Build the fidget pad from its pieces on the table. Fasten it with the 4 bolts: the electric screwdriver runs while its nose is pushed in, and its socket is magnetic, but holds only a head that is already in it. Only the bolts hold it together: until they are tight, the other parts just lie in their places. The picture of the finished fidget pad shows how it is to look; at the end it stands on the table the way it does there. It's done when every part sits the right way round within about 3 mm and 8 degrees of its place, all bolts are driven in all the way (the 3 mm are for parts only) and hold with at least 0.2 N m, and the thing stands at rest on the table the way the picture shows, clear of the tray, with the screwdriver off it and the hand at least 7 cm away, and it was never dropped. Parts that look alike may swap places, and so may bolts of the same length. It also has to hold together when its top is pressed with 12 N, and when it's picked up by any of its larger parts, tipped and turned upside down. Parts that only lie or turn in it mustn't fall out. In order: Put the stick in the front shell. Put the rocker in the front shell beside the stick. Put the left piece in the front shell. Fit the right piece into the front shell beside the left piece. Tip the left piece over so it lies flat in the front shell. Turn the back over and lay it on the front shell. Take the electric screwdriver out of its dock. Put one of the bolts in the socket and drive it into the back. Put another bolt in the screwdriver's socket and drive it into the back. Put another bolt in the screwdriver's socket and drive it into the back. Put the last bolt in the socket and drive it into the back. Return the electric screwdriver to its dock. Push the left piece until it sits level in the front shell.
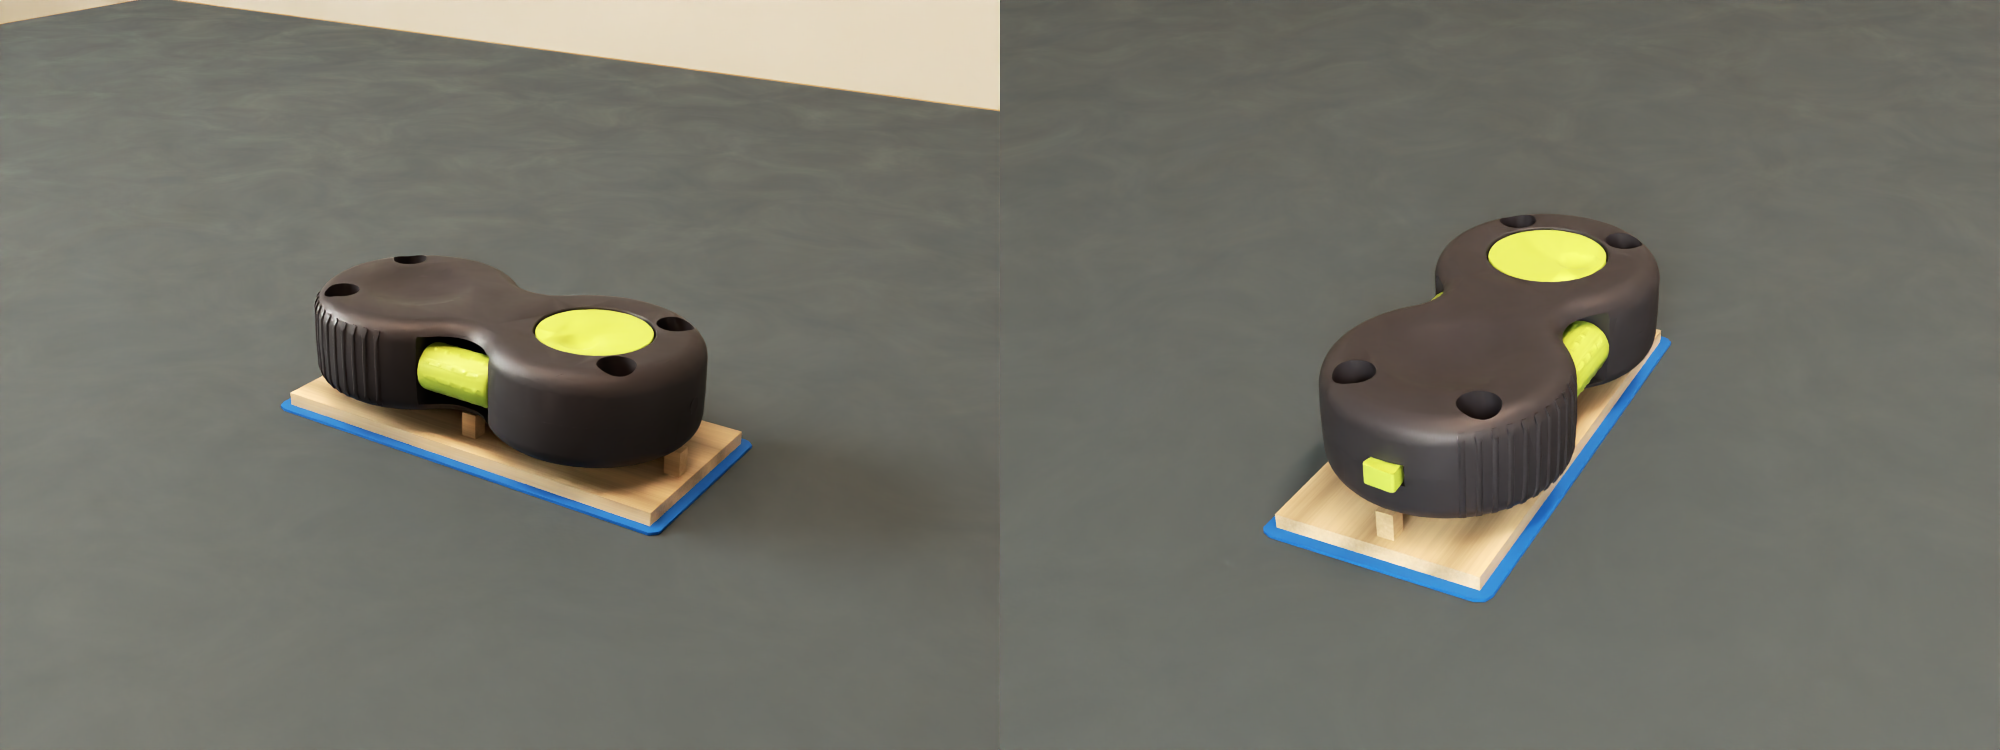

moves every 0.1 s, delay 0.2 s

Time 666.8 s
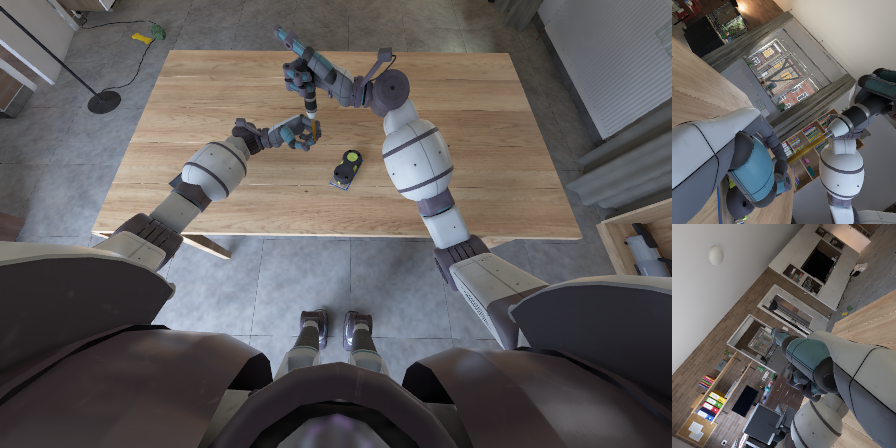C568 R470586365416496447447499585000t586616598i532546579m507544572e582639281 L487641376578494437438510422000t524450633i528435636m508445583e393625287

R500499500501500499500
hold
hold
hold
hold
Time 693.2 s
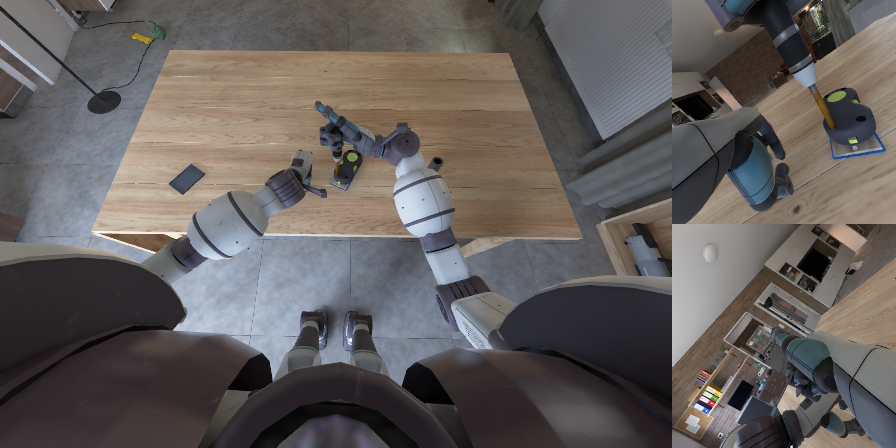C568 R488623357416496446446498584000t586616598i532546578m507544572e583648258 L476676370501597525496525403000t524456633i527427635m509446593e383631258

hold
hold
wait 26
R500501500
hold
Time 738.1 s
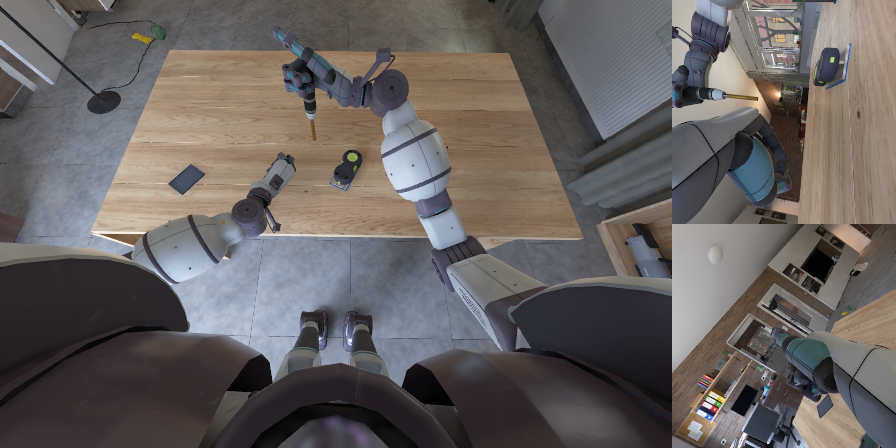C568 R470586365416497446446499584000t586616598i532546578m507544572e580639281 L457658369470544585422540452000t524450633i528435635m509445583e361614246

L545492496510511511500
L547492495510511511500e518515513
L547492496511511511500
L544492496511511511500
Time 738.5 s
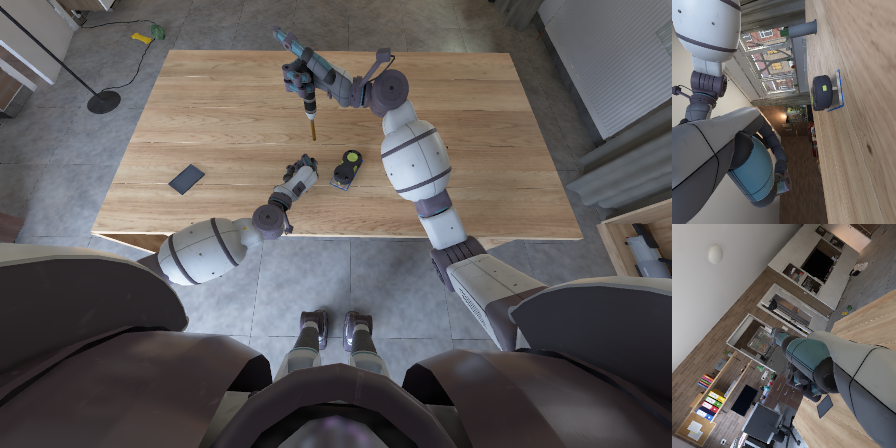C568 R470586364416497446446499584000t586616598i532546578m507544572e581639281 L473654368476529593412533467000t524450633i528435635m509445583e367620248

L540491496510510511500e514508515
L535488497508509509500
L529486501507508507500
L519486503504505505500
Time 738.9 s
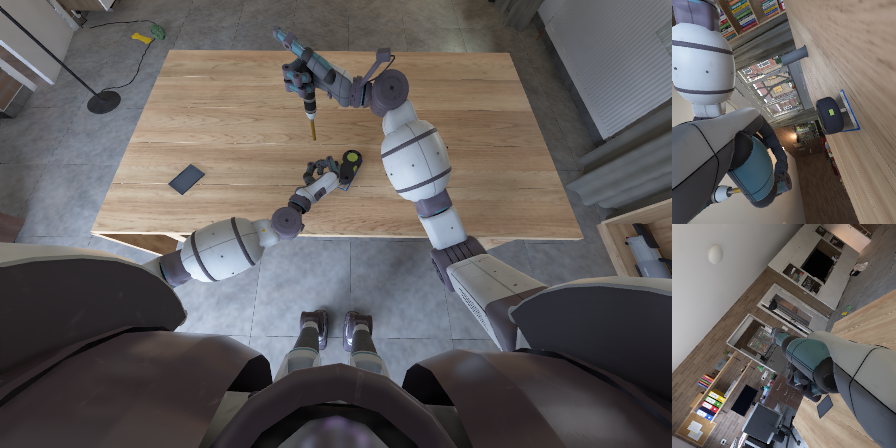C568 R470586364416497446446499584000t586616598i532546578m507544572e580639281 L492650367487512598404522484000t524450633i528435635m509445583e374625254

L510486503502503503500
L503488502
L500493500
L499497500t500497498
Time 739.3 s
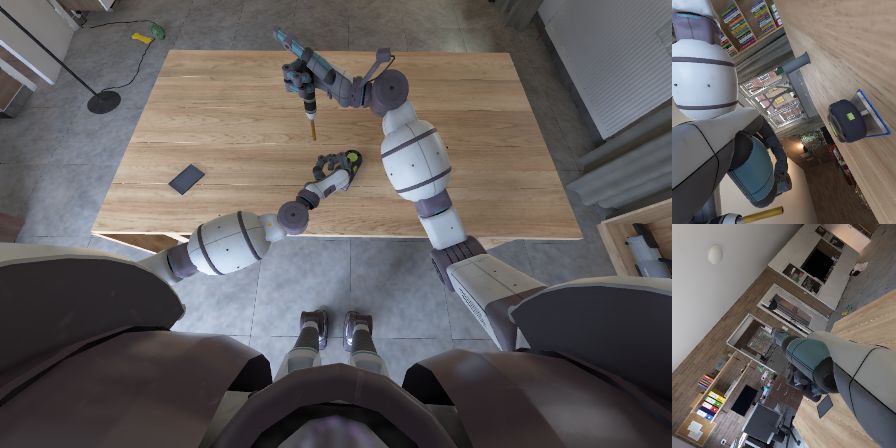C568 R470587364416496446446499584000t586616598i532546578m507544572e580639281 L499644368492505600402516492000t524450633i528435635m509445583e377626259

L500498500
hold
hold
hold
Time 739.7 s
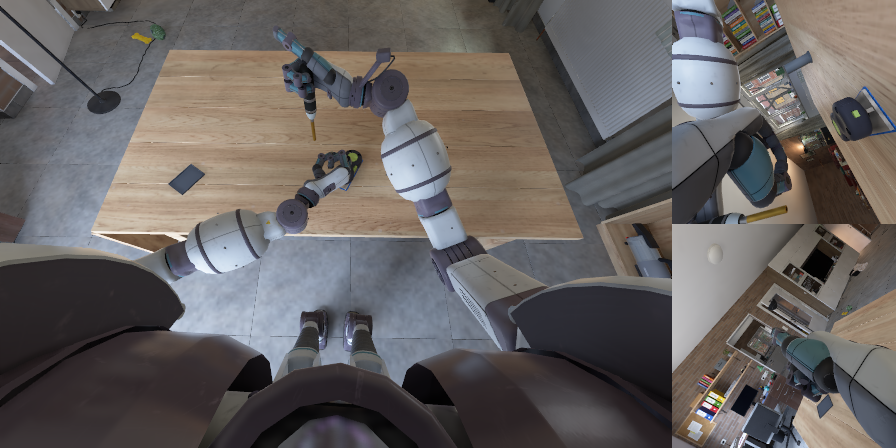C568 R470587364416497446446499584000t586616598i532546578m507544572e580639281 L499642368493506600402517492000t524450633i528435635m509445583e376625260

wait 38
L499500500500500501500
L495500503500500503500
L490499506500500505500
L484499509500500508500
L480499512499500510500e482478515
L478499514499500511500
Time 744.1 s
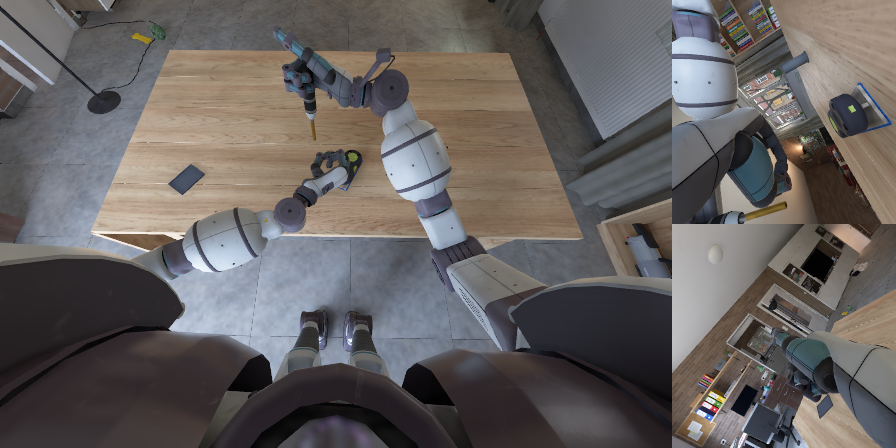C568 R470586365416497446446499584000t586616598i532546578m507544572e580639281 L497642369492505600401513492000t524450633i528435635m509445583e374623261

L480499516499500511500
L483500513499500510500
L487497510499500508500
L493497505
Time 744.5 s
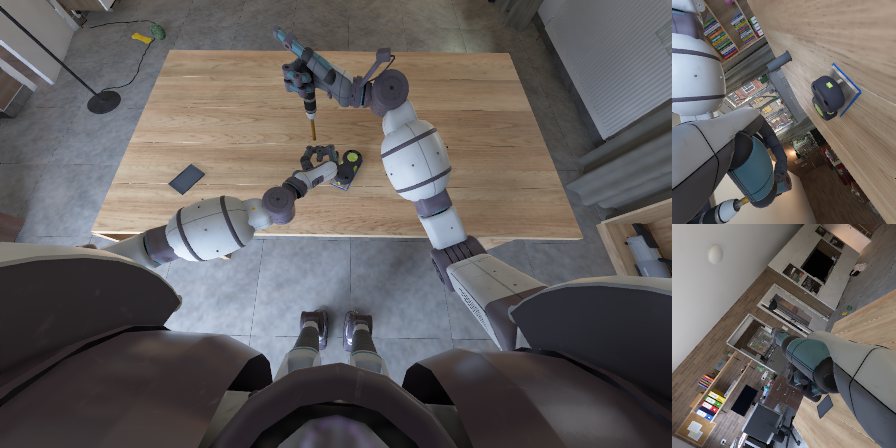C568 R470587365416497446446499584000t586616598i532546578m507544572e581639281 L489642375492505600400498492000t524450633i528435635m509445583e368615267

L497497502
L500498500t500496498
hold
hold
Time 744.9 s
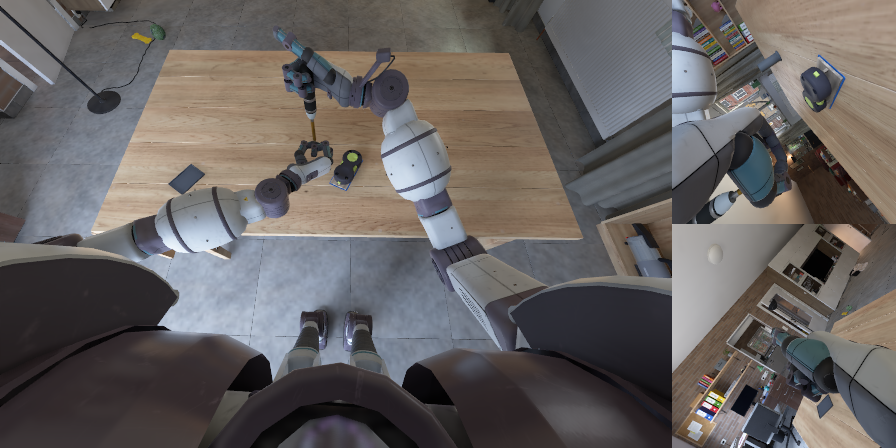C568 R470587365416497446446499584000t586616598i532546578m507544572e580639281 L485641377491505599401491492000t524450633i528435635m509445583e365610270

hold
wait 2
L500499499
L501498499
L501497499
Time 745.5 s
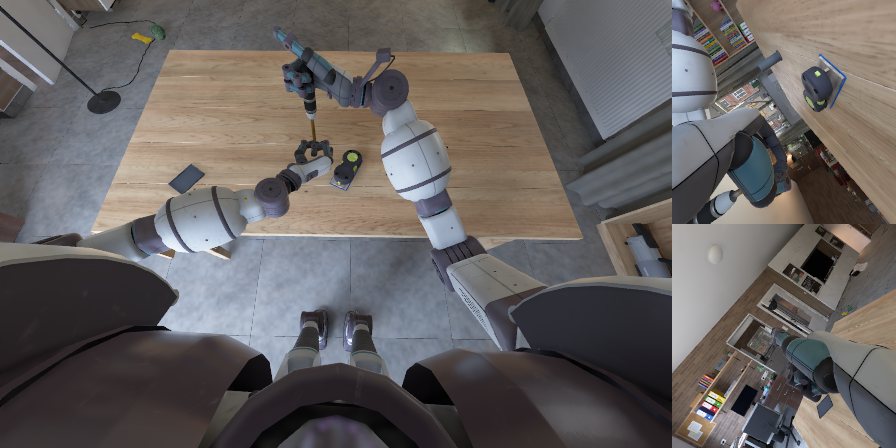C568 R470587365416497446446499584000t586616598i532546578m507544572e580639281 L485641378491505599401491492000t524450633i528435635m509445583e365610270

L501497500
L500497500500500501500
L500496500
L500496500
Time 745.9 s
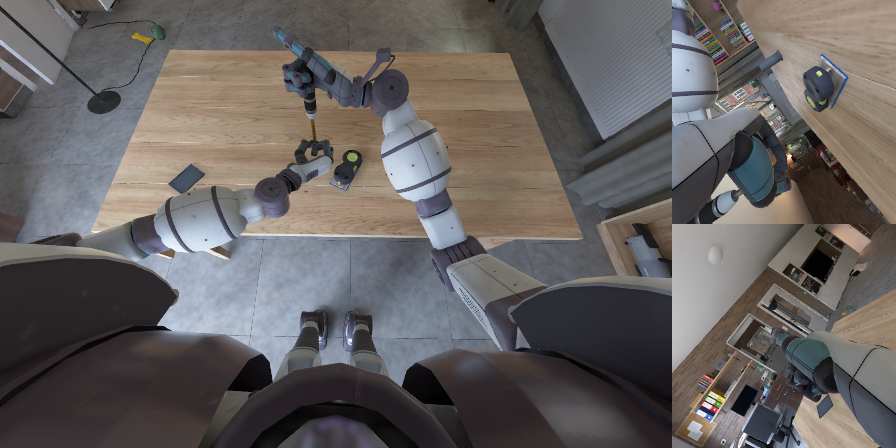C568 R470586365416497446446499584000t586616598i532546578m507544572e581639281 L485640377491505599401491492000t524450633i528435635m509445583e365610271

L501497500
L501497500
L500496499
R500500500500500499500 L500500500
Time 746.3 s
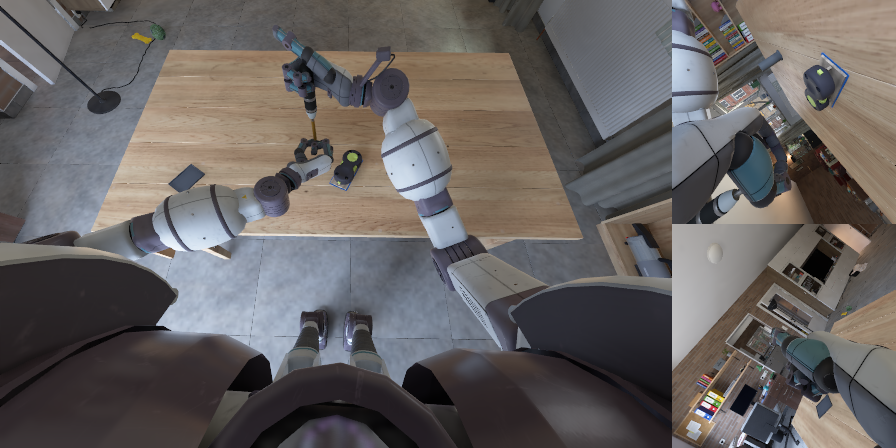C568 R470586365416497446446499584000t586616598i532546578m507544572e581639281 L485639377491505599401490492000t524451633i528435635m509445583e364609271

L500501500
hold
hold
hold
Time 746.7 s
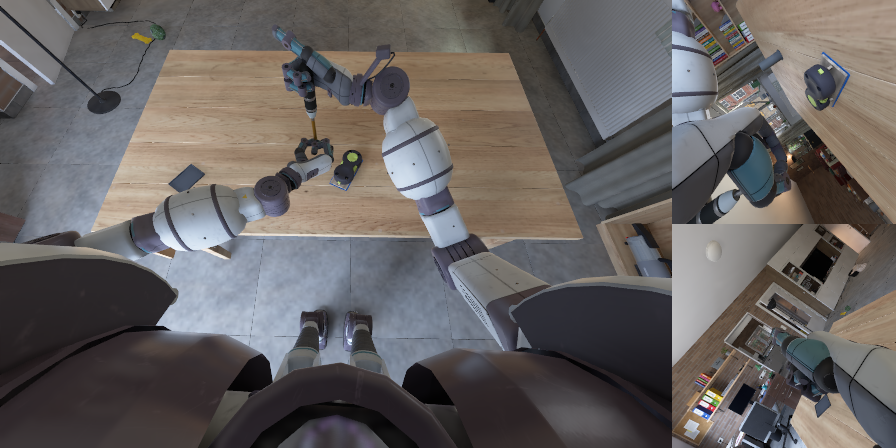C568 R470586365416498446446499584000t586616598i532546578m507544572e581639282 L485639377491505599401490492000t523450633i528435635m509445583e365609271

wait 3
L500500499499500499500
hold
L499499501
R500499500501500500500
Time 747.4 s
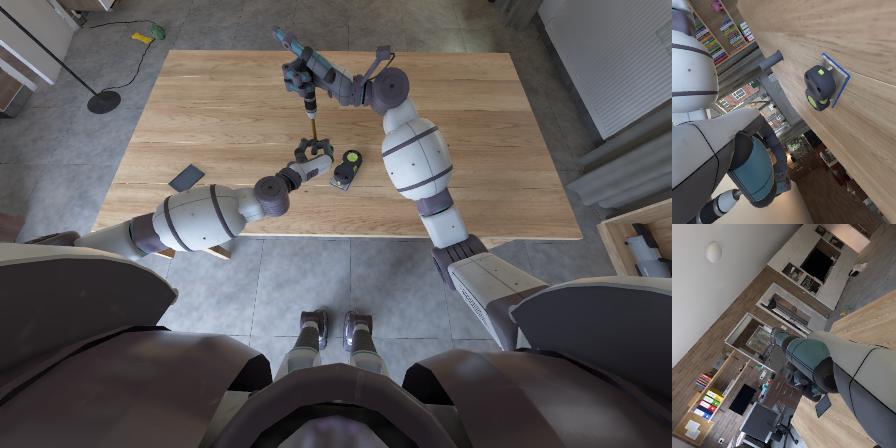C568 R470586365416498446446499584000t586616598i532546578m507544572e581639282 L485639377491506599401491492000t523450633i528435635m509445583e364609271

L498499501
L498500499
L498499497t501497498
L498499497500500497500
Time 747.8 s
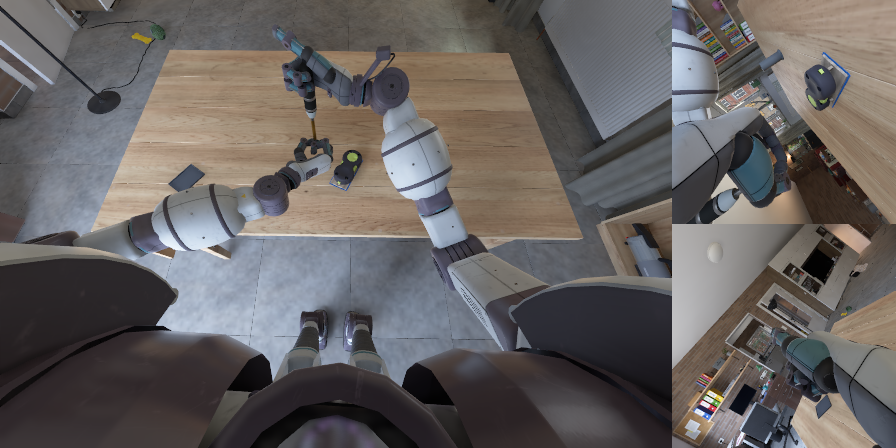C568 R470586365416498446446499584000t586616598i532546578m507544572e581639282 L485639377491506599401491492000t523450633i528435636m509445583e364609271

L498499499501500492500
L499500501501500488500
L501499501501500487500
L501499501501500488500
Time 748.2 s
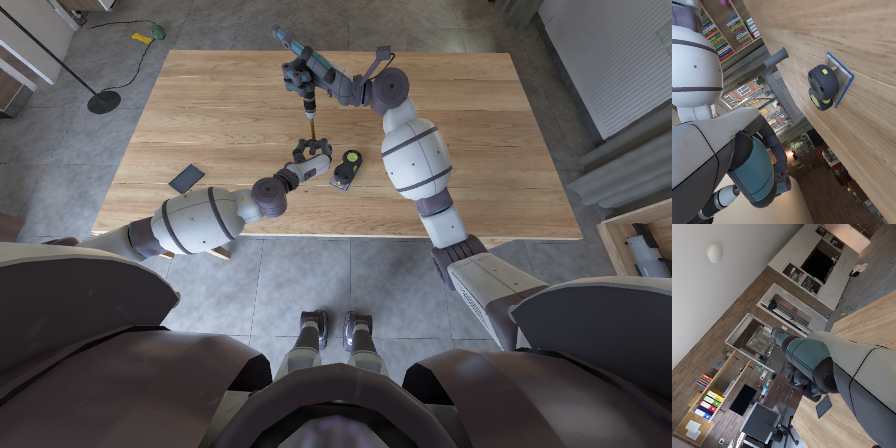C568 R470586365416498446446499584000t586616598i532546578m507544572e581639282 L484639377492506599400498492000t523450633i528435636m509445583e364610268

L501499501501500488500e508515483
L501500500501500491500
L501499500
hold
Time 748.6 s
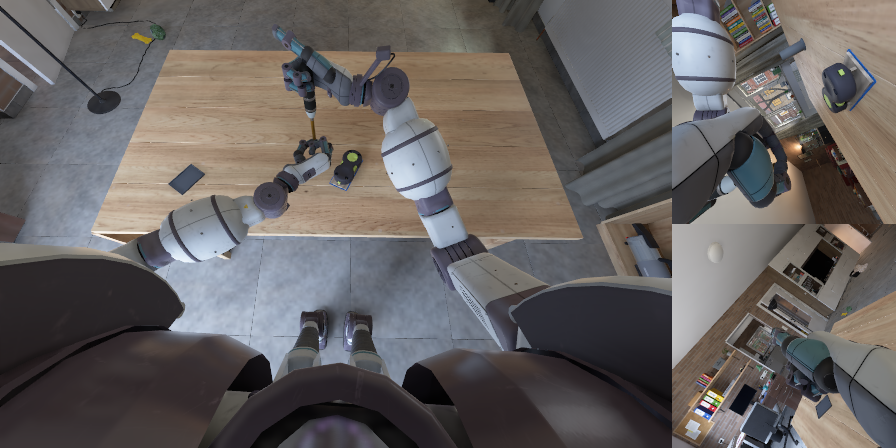C568 R470586365416498446446499584000t586616598i532546578m507544572e581639282 L485639377493507600402517492000t523450633i528435636m509445583e368618259

hold
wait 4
L500498500m500500502
L500497500
Lm500500503
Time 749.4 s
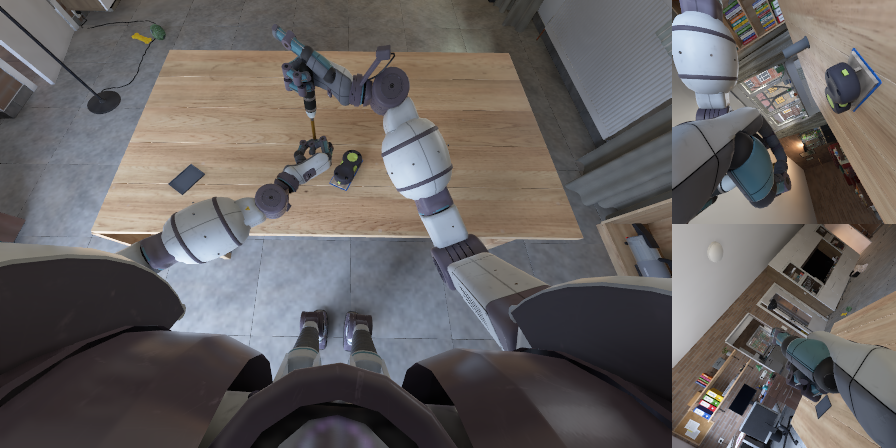C568 R470586365416498446446499584000t586616598i532546578m507544572e581639282 L485639378493506600402517492000t523450633i528435636m509445583e369619259

L500497500t501496499
L500497499
Li501503498m500500501
hold
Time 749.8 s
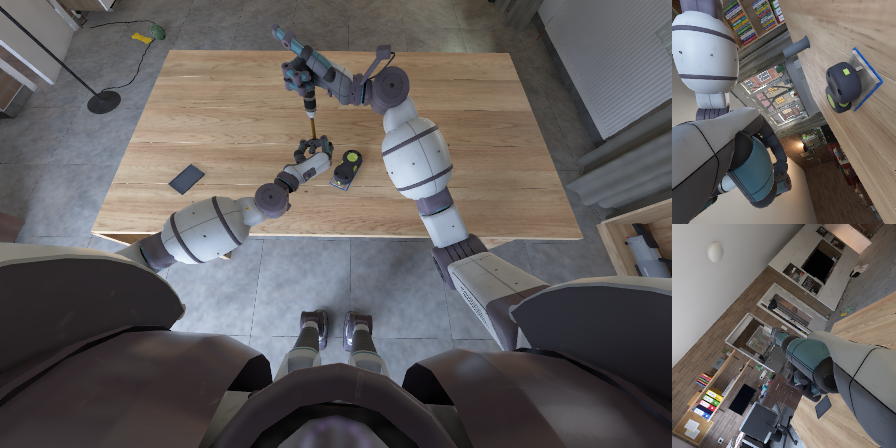C568 R470586365416499446446498584000t586616598i532546578m507544572e581639282 L485638378493506600402517492000t524450633i528435636m509445585e369618259

L500498500
hold
hold
Le510516480
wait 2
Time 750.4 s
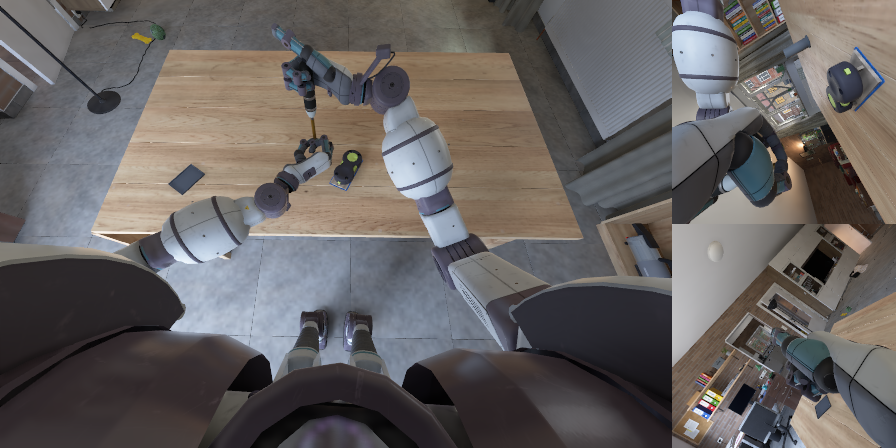C568 R470586365416499446446498584000t586616598i532546578m507544572e581639282 L485638377493506600402517492000t524450633i528434636m509445586e368618260

L499495500
hold
L500498500i500504497
hold
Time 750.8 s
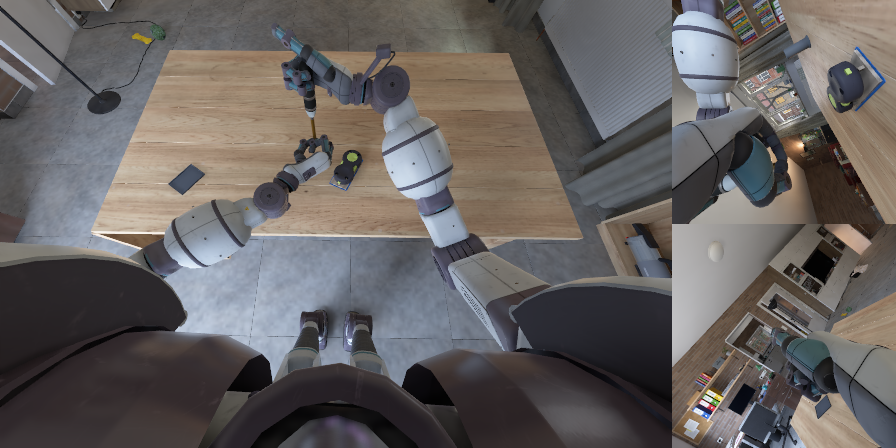C568 R470586365416499446446498584000t586616598i532546578m507544572e581639282 L485637378493506600402517492000t524450633i528434636m509445586e371622255

L500497499
Lt501497499
L500498500
hold
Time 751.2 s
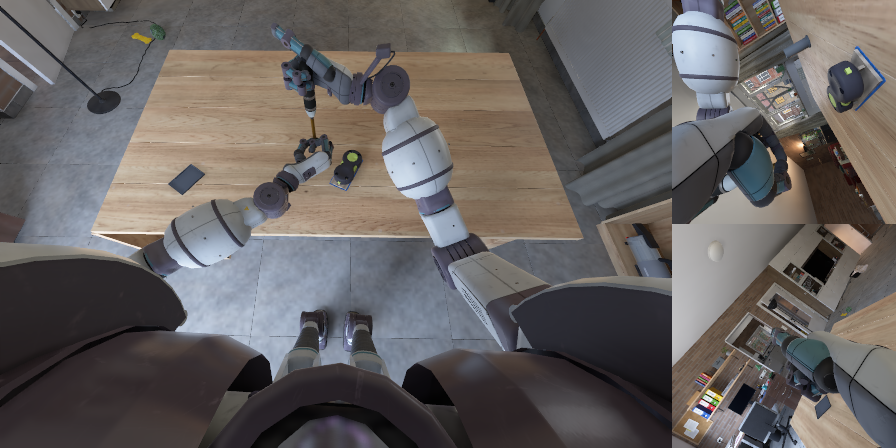C568 R470586365416499446446498584000t586616598i532546578m507544572e581639282 L485637377493506600402517492000t524450633i528434636m509445586e371622255

hold
Le511514482
hold
L500498498
L499496500
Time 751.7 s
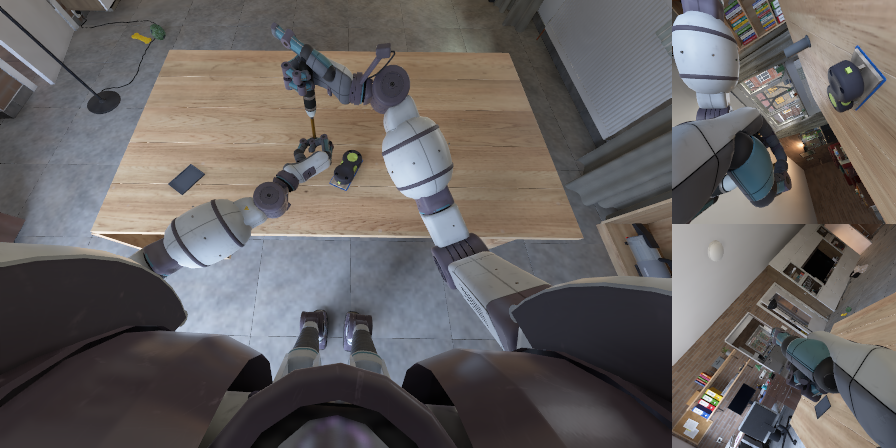C568 R470586365416499446446498584000t586616598i532546578m507544572e581638282 L485637378493506600402517492000t524450633i528434636m509445586e373624252

hold
hold
L500497500
hold
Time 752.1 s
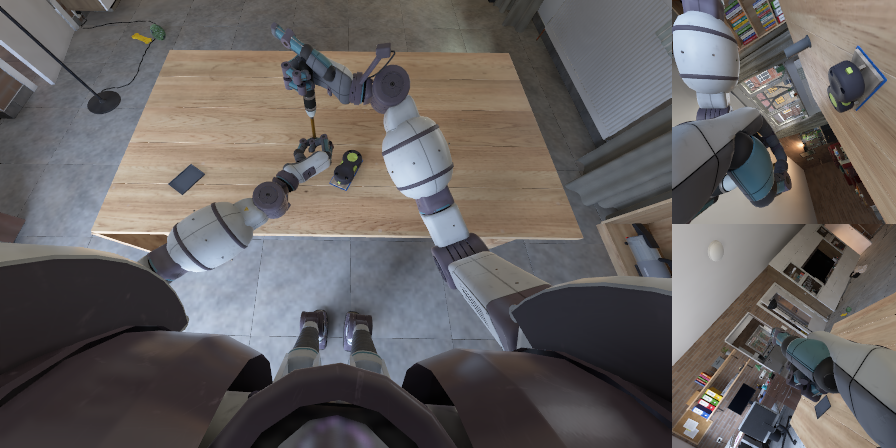C568 R470586365416500446446498584000t586616598i532546578m507544572e581638282 L485637377493506600402517492000t524450633i528434636m509445586e374626250

hold
hold
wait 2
L500498499e512512484
hold
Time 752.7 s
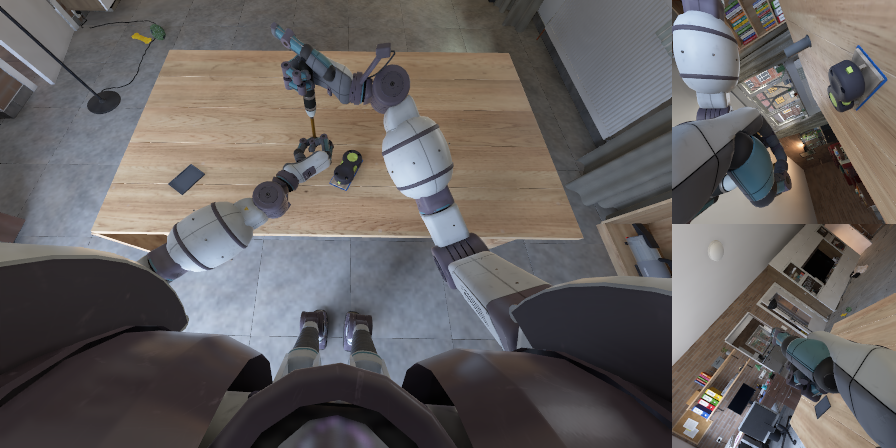C568 R470586365416500446446498584000t586616598i532546578m507544572e581638282 L485637378493506600402517492000t524450633i528434636m509445586e374626250

hold
hold
L500498500t500498499
hold
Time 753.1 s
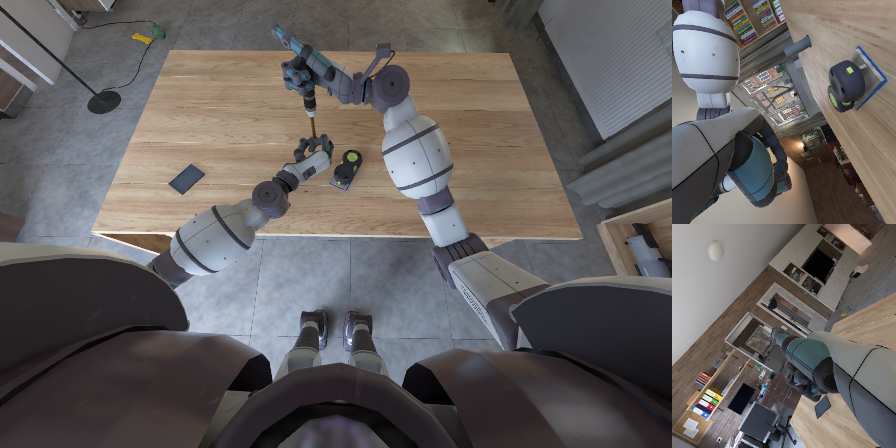C568 R470586365416500446446498584000t586616598i532546578m507544572e581638283 L485637378493506600402517492000t524450633i528434636m509445586e377629247

hold
hold
hold
hold
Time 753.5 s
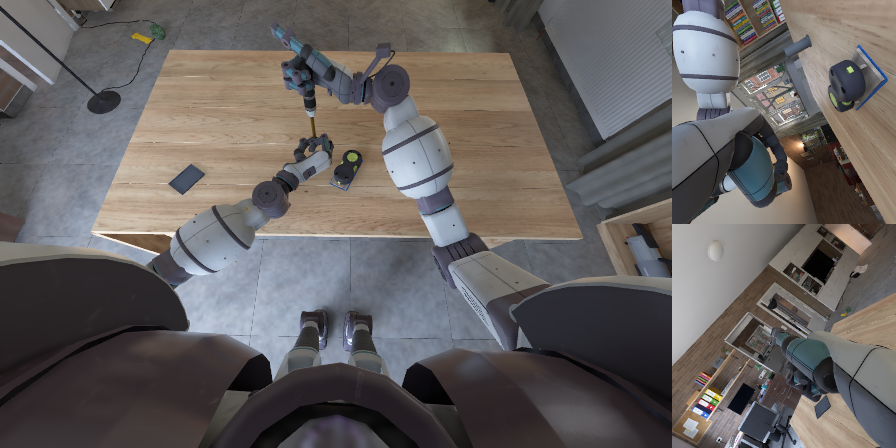C568 R470586365416500446446498584000t586616598i532546578m507544572e581638283 L485637378493506600402517492000t524450633i528435636m509445586e377629247

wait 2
Li501504497
L499498500500500502500
L499498500500500505500
L499497500498500503500
L500498499495500499500
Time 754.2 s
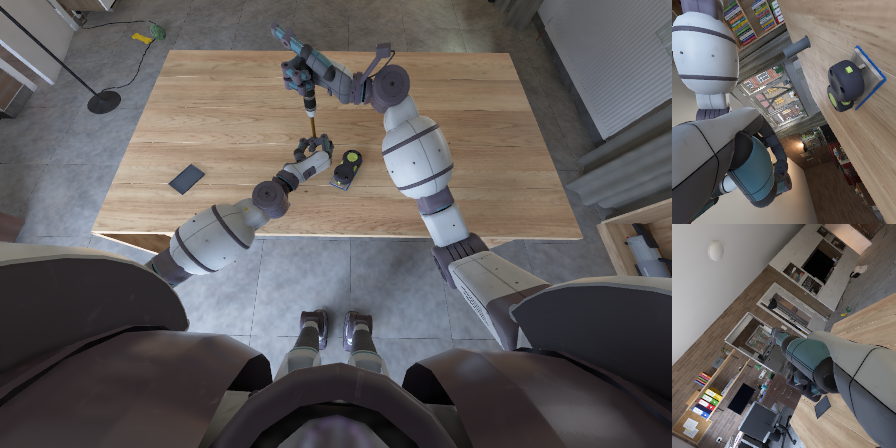C568 R470586365416500446446498584000t586616598i532546578m507544572e581638283 L485637378493506600401515492000t524450633i528435636m509445586e377628247

L500498499496500495500
L501498499499500493500
L501499499503500494500
L500498500507500497500
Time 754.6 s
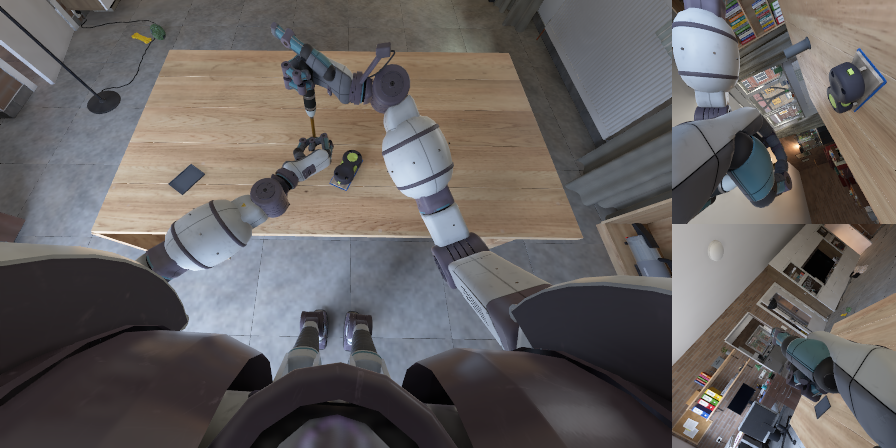C568 R470586365416500446446498584000t586616598i532546578m507544572e582638282 L485637378493510599402517491000t524450633i528435636m509445586e374625251

L500499500506500499500
L499499499
L499498500t499496498i500503498
hold
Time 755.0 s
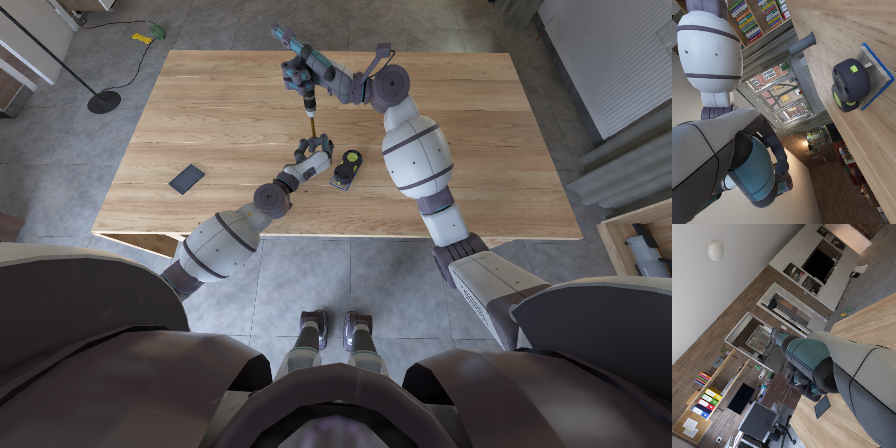C568 R470586365416500446446498584000t586616598i532546578m507544572e581638283 L485636378494503600403521493000t526451633i528435635m509445586e384635239

hold
Le528517476
L500500499i501504498
L501503498t497495497i501505497
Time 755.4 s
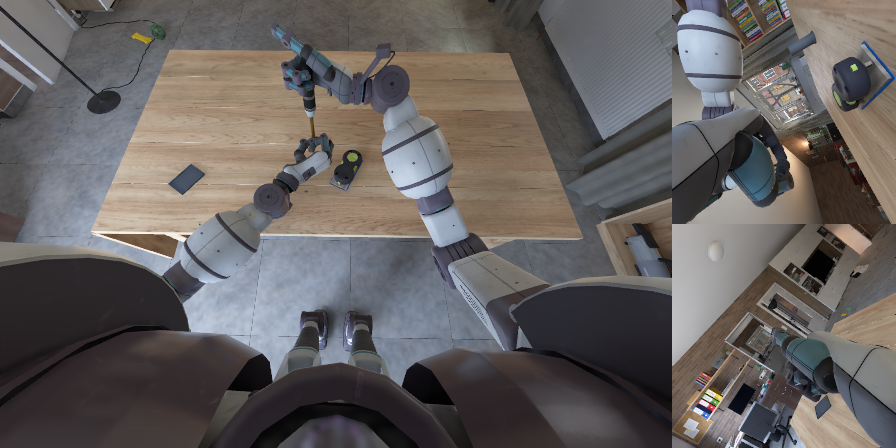C568 R470586365416499446446498584000t586616598i532546578m507544572e581639282 L485637378493503600403521493000t527451633i528435636m509445586e386636238

L500504500t498497499i500502499
Lt500501500i499500500
Li500499500
hold
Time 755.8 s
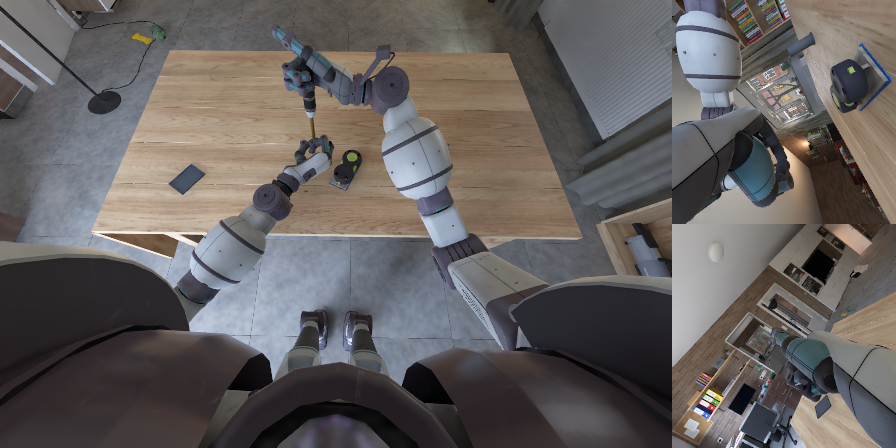C568 R470586365416499446446498584000t586616598i532546578m507544572e581639282 L485638378493503600403521493000t527450633i528434636m509445586e395641231

Lt500502500i500498500
Lt500502500i500498500
Lt499506500i499494500
Lt498507500i499492500m500500503
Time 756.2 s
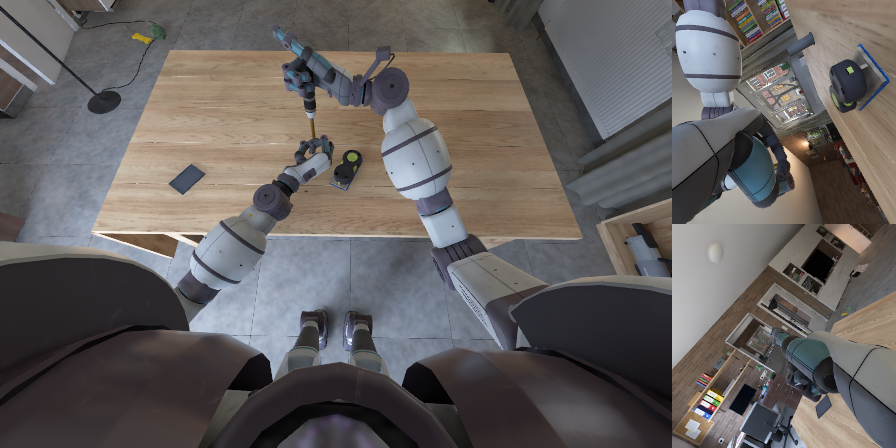C568 R470587365416498446446498584000t586616598i532546578m507544572e581639282 L485638378493503600403521493000t528452633i528433635m509445586e395642231

Lt497505500i498492500m500500505
Lt498500500i500497500m500500505
Li500501500
Lm500500502
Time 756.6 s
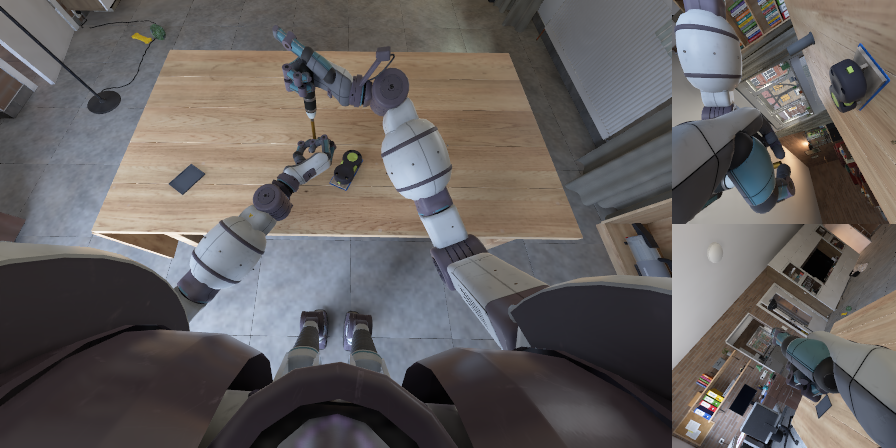C568 R470587365416498446446499584000t585616598i532546578m507544572e581639282 L485638378493503600403521493003t525459633i526425635m509446590e395641231

L500501498
L500502496
L500505491
L501507485
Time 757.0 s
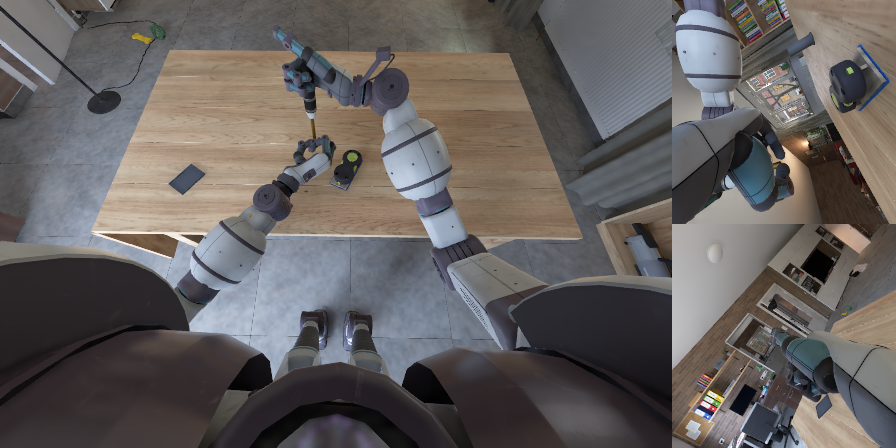C568 R470587365416498446446499584000t585616598i532546578m507544572e581639282 L485638377493504600403521493000t525457633i527426635m509446593e395641230

L502509481i500501499
L501507482i500501500
L500505488
L500503495
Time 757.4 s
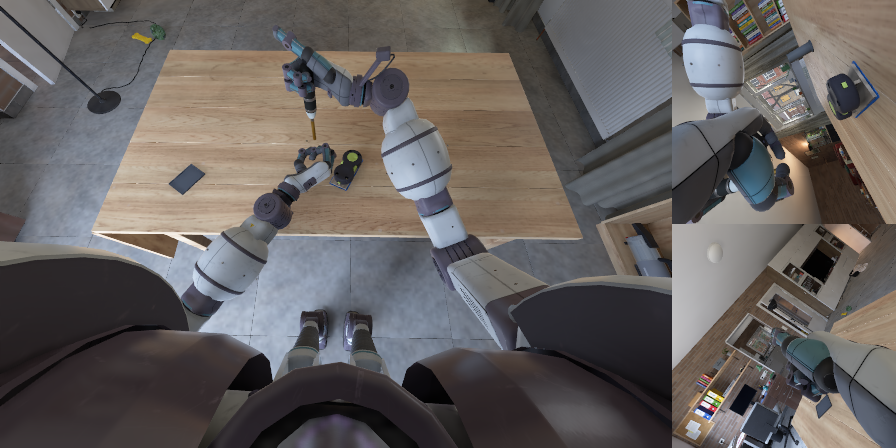C568 R470587365416498446446499584000t585616598i532546578m507544572e581639282 L486641372493504600403521493000t525457633i527427635m509446593e399643223

L500501499
R500500500
hold
hold
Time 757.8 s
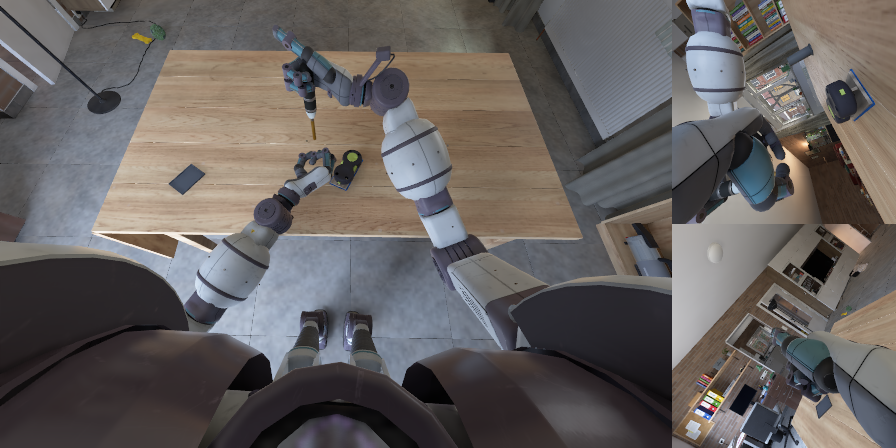C568 R470587365416498446446499584000t585616598i532546578m507544572e581639282 L486642369493504600403521493000t525457633i527427635m509446593e403644217

hold
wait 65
R503499499
R509499499
R519499499
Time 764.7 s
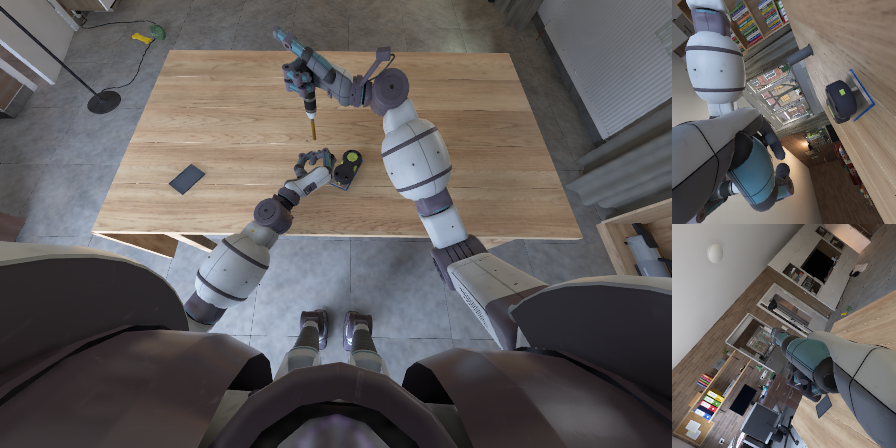C568 R470587365416498446446499584000t585616598i532546578m507544572e581639282 L486642369493504600403521493000t525457633i527427635m509446593e403644217

R532499500500500500500
R544499500
R551497498
R555497497
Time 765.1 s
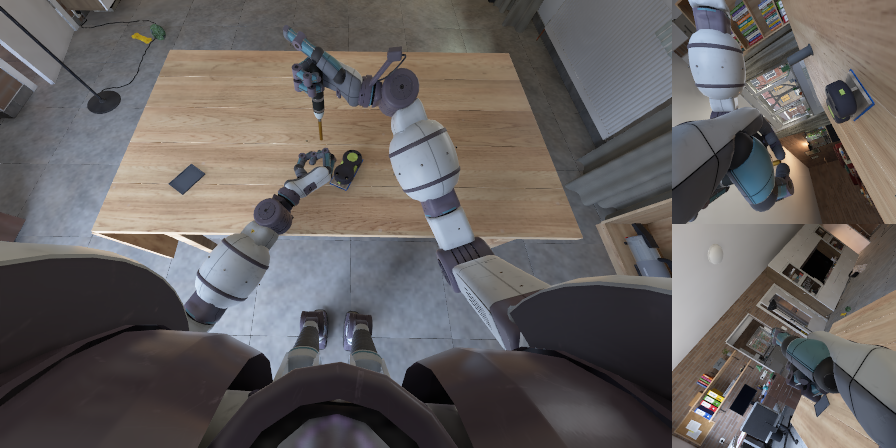C568 R480586365415497447447499585000t585616598i532546578m507544572e588639278 L486642369493504600403521493000t525457633i527427635m509446593e403644217

R556498496
R556500496500499500500
R556500497
R552499498
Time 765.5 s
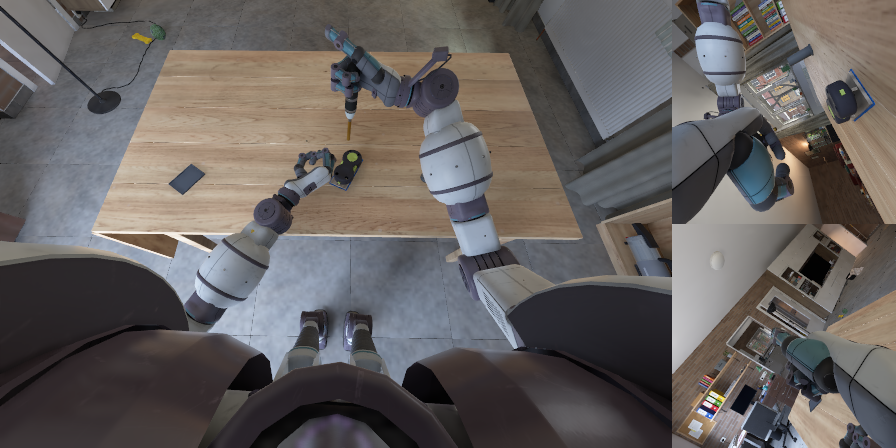C568 R499586364415497447447499585000t585616598i532546578m507544572e598637274 L486642369494504600403521493000t525457633i527427635m509446593e402644217

R547499497500499500500
R537499496
R525499497
R514499499
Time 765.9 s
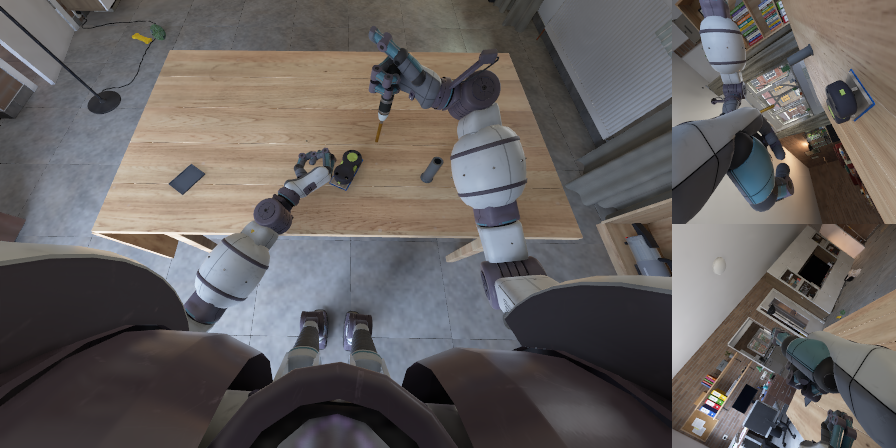C568 R520586363415497447447499585000t585616598i532546578m507544572e608635268 L486642369494504600403521493000t525457633i527427635m509446593e402644217

R505500500
hold
hold
hold
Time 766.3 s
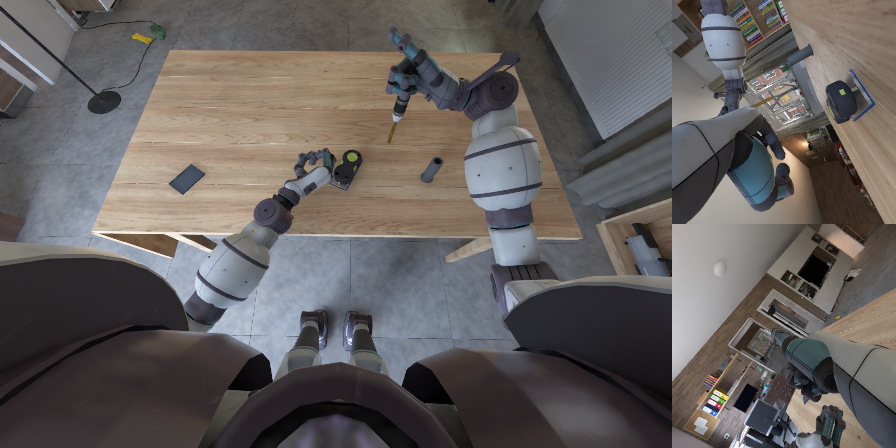C568 R528586362415496447447499585000t585616598i532546578m507544572e611634266 L486642369493504600403521493000t525457633i527427635m509446593e402644217

hold
hold
R500500500500500499500
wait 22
L500498502499500499500
L499496505496499498500
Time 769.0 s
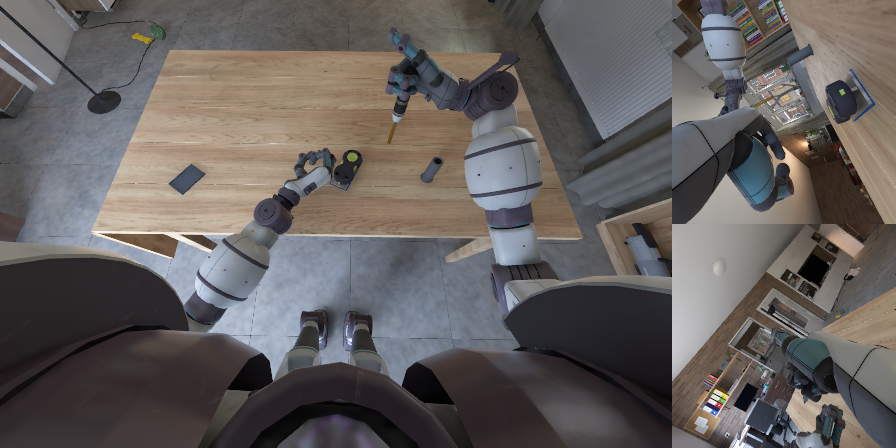C568 R528586362416496446446500584000t585616598i532546578m507544572e611634267 L486642369493504600403521493000t525457633i527427635m509446593e403644217

L498492510492498497500
L496489514489497496500
L493487518485497495500e448465566
L492488520482497494500
